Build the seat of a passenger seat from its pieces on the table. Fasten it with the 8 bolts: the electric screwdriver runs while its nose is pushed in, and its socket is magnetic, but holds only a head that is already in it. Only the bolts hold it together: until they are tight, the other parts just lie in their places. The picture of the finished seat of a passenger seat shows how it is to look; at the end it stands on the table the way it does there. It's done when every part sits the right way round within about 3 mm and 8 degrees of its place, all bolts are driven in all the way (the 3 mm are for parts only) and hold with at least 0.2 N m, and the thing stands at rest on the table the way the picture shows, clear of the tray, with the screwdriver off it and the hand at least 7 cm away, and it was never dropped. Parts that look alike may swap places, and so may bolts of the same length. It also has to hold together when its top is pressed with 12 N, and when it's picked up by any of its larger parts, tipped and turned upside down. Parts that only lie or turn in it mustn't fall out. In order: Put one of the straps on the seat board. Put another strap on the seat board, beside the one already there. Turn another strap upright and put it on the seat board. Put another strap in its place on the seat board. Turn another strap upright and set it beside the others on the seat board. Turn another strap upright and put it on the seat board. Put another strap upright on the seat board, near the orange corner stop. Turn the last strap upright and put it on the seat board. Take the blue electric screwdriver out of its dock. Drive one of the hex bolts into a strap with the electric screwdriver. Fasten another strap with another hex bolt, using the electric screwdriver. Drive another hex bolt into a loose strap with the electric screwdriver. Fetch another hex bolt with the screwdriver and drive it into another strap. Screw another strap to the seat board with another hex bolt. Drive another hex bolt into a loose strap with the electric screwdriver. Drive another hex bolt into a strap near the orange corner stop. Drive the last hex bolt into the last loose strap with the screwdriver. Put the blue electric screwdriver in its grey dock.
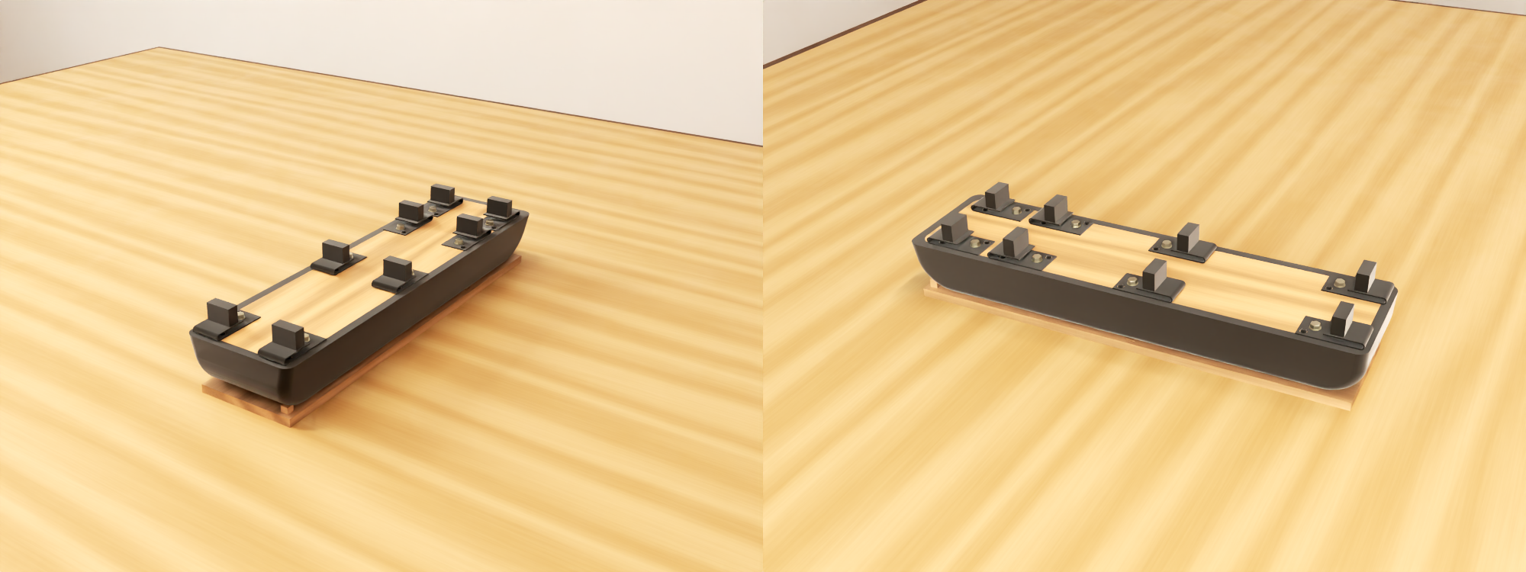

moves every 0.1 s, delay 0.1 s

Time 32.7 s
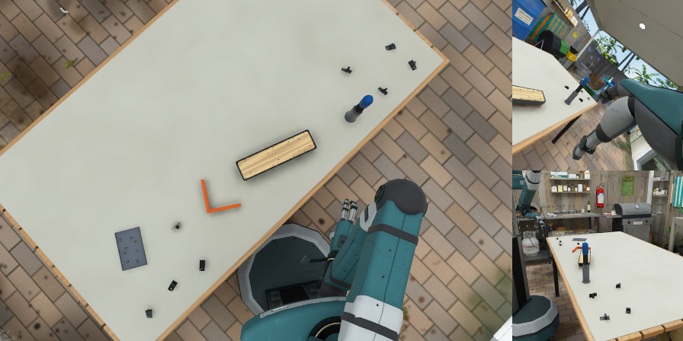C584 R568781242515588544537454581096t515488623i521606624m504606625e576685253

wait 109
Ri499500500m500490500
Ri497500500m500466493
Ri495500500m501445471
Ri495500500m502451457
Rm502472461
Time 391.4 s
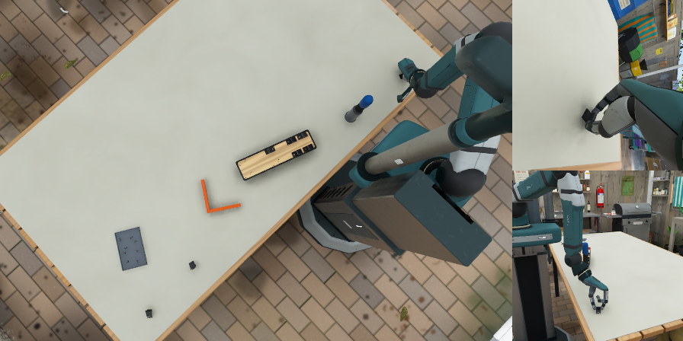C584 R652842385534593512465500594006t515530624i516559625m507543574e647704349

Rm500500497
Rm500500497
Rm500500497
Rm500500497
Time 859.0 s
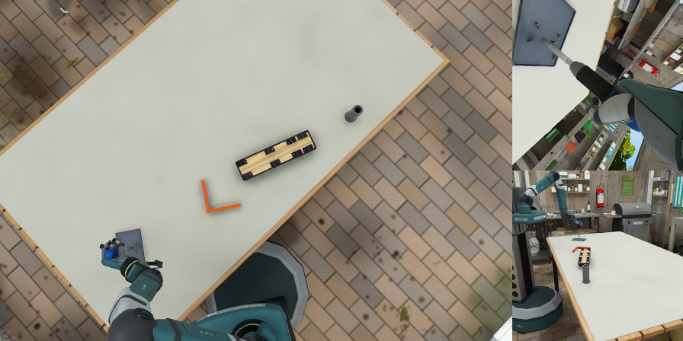C584 R379801227462528588414525455000t536563603i519535571m505536570e438689186

hold
hold
hold
hold
hold
hold
hold
Ri502510487
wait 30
R502499501
R505499503500501500500
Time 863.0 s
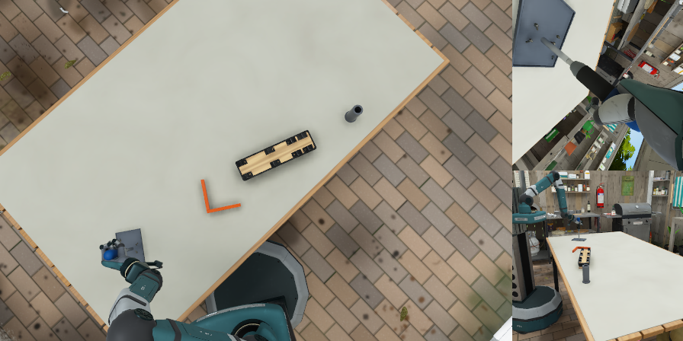C584 R379801227462528588414525455000t536563603i520535571m505536570e438689186

R507501505
R508504506500502500500
R507505505
R504505502
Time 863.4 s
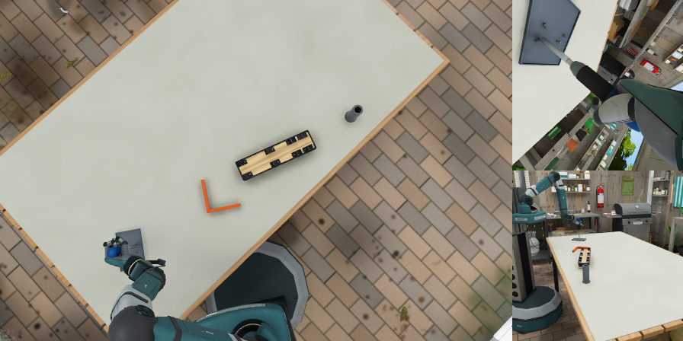C584 R382802229464527589413525457000t536563603i520535571m505536570e439689187

R501503501
R500501501
R500501504499501500500
R501501509499502500500
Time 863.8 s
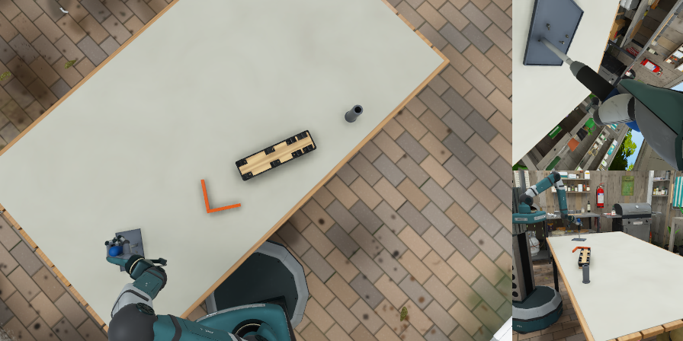C584 R382803230464527589413525458000t536563603i520535571m505536570e438691188

R502500514500502500500
R502499517501503500500
R501499518501503500500
R501500517500503500500
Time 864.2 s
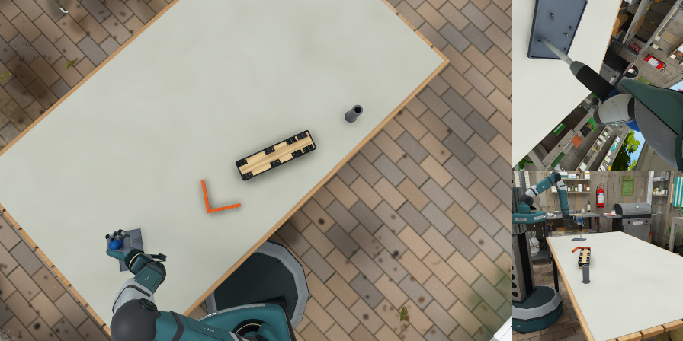C584 R383803236468528591411525461000t536563603i520535571m505536570e439691190

R501500514500502500500
R500500510500501500500
R499500507500501500500
R498500506
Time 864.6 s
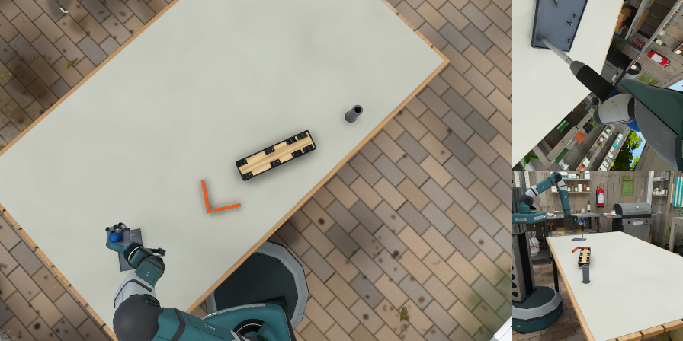C584 R383803241471528591410525464000t536563603i520535571m505536570e440691193

R497500505
R497500504
R498499503
hold
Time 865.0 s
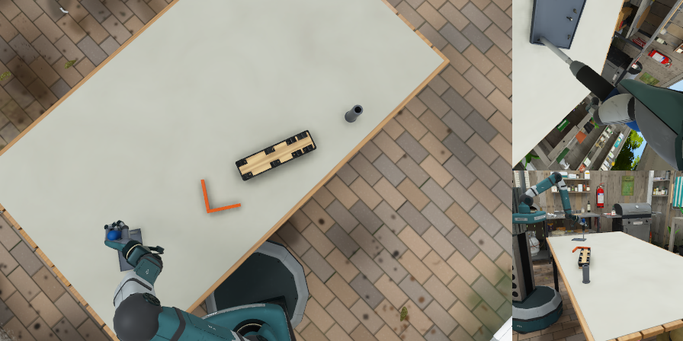C584 R382803243471528592410525464000t536562603i520535571m505536570e440692193

R500496501501500500500
R499493499501499499500
R496492496501498496500
R493495492500496492500
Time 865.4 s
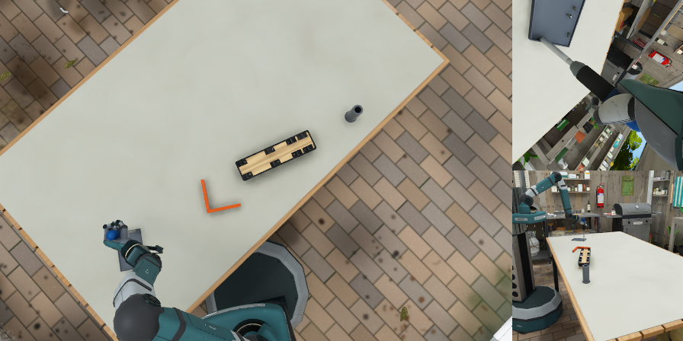C584 R381801243471527592411527464000t536563603i520535571m505536570e441691193

R489497488500493488500
R486499485501491485500
R484500483501490485500
R484500483500490485500
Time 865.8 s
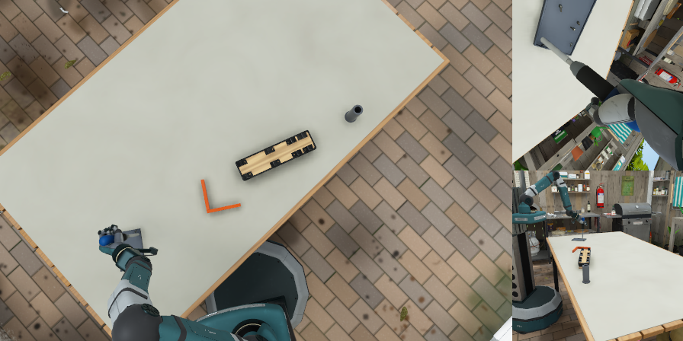C584 R376801238467531589422543456000t536563603i520535571m505536570e442687189

R485502483500490484500
R484504483500489484500
R484507483500489485500
R485510484500489485500
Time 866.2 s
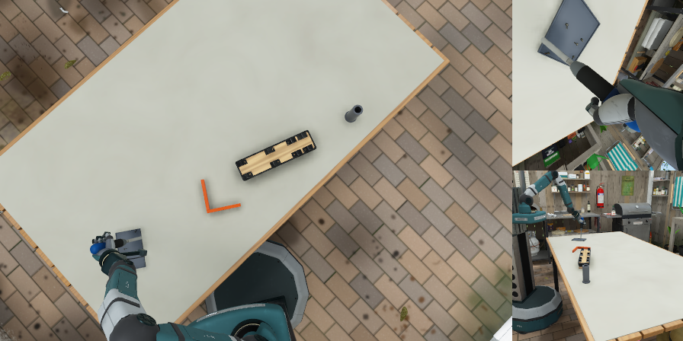C584 R369803231461538584441560446000t536563603i520535571m505536570e441685184

R485511483500489485500
R485511482500488486500
R485512482500488486500
R485511483500488486500
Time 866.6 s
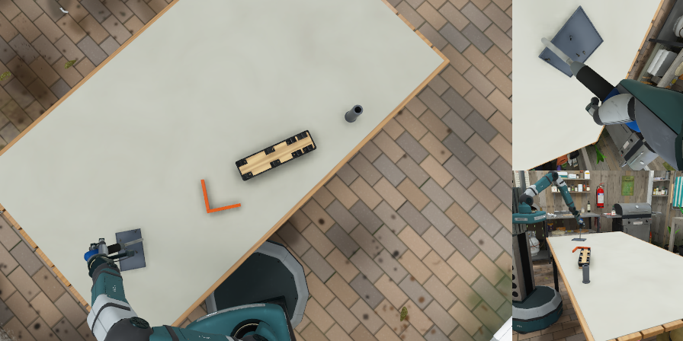C584 R363808224456545578465571439000t536563603i520535571m505536570e437687182

R484511484500488486500
R485512484499488486500
R485515483499487486500
R484518484499487486500
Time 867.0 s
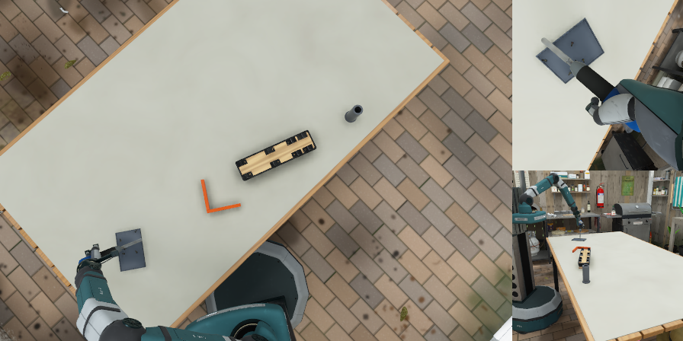C584 R356814218453554569492576435000t536563603i520535571m505536570e432693180

R485521484499487487500
R485523484499487487500
R485522485498487487500
R485521486498487488500i501510486
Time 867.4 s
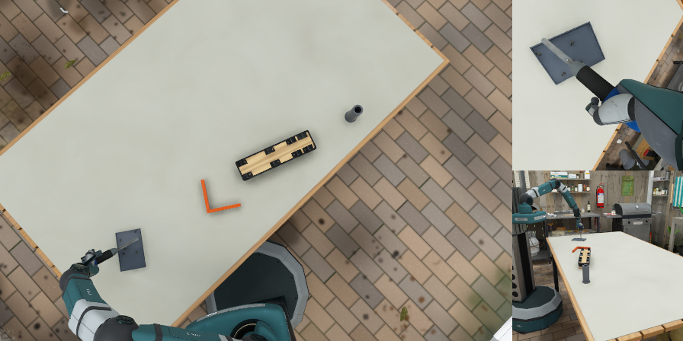C584 R350824211451564559520574436000t536563603i520535571m505536570e426703178

R487517488498489490500
R491512492499493493500
R496506495499496496500
hold
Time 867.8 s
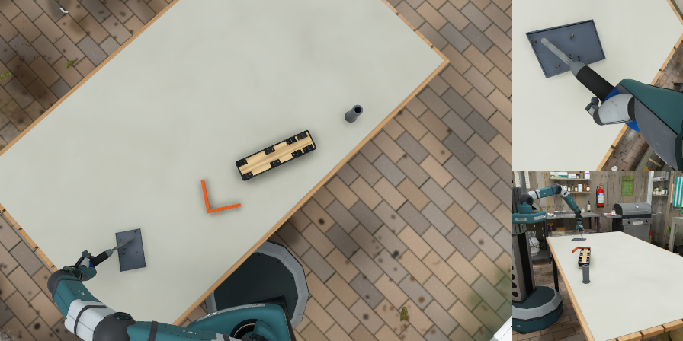C584 R345832206453571552538570439000t536563603i519535571m505536570e420715176

hold
hold
hold
hold
hold
hold
hold
hold
Ri502510486
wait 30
R501498500500501500500
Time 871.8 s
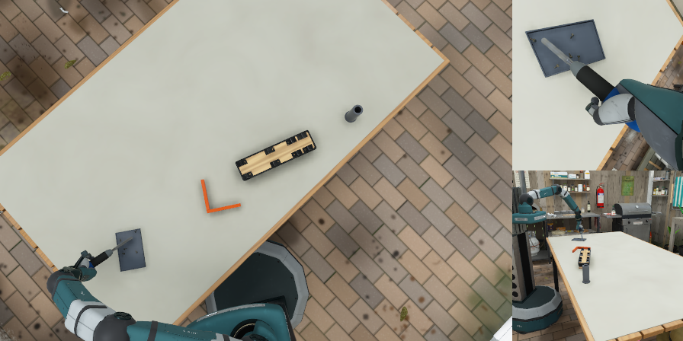C584 R344832206452571551538569439000t536563603i520535571m505536570e420716176

R503495502500502501500
R506490504500504503500
R510485507501507507500
R513481508501510509500
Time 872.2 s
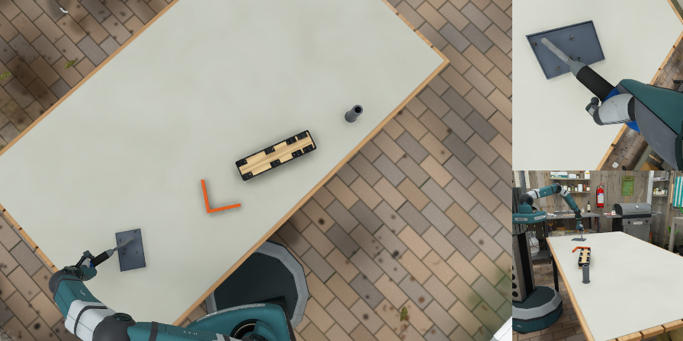C584 R346829208452569554533571438000t536563603i520535571m505536570e421714177

R515478510501512511500
R515477511501513512500
R516477512500513512500
R516478511500512512500
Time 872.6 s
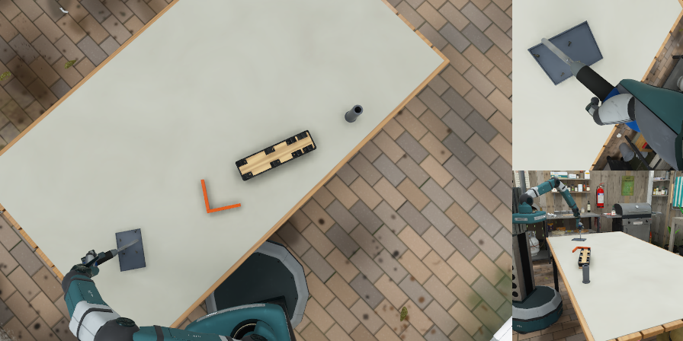C584 R352820212451560564508576435000t536563603i520535571m505536570e427701178

R517480512500512512500
R517482513499512512500
R517485513499512512500
R517486513499512513500
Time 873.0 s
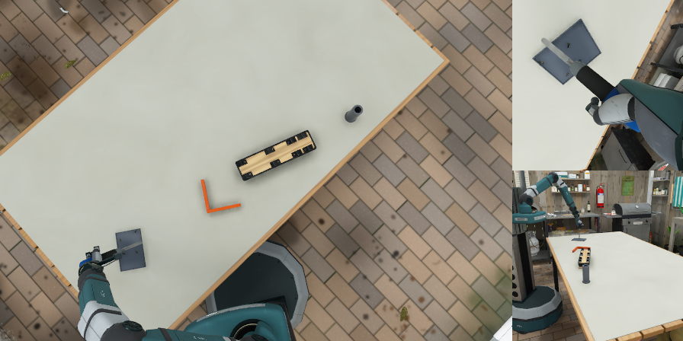C584 R359811218453551572481574436000t536563603i520535571m505536570e433691179

R517487513499512514500
R517487512499512513500
R517487512499511513500
R517488512499511514500
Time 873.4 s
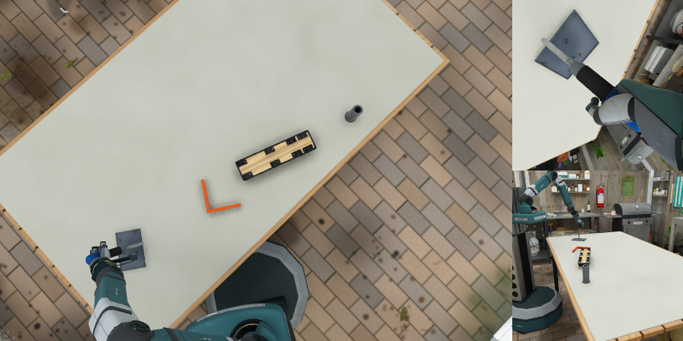C584 R366806223457543580456567440000t536563603i520535571m505536570e438686181

R517490512498511514500
R516492512498511514500
R516494513498510514500
R516496513498510515500
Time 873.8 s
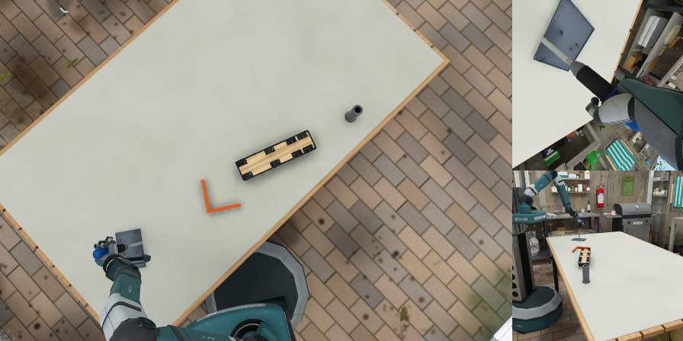C584 R373802229462536585433553448000t536563603i520535571m505536570e441683183

R516497512498510515500
R516498512499509514500
R514498510499508513500
R512498508499506510500
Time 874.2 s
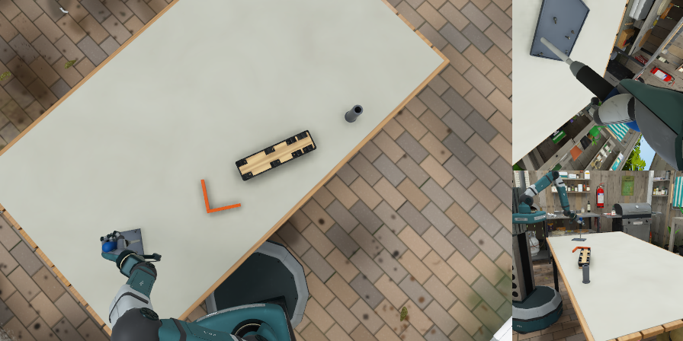C584 R380800234466530589417535457000t536563603i520535571m505536570e442686187

R508499506499504507500
R504499503499502504500
hold
R501499500500500500500
